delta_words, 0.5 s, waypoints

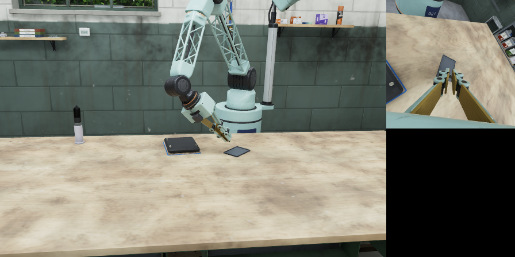R 159 488 1486, 65 72 25, 72 -47 -52, 8. Base. Camera 580, 0 29 96, 100 -2 0

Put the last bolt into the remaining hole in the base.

R left 36 up 17 away 1 tipnear 13 cw 30 close 2 B500500500
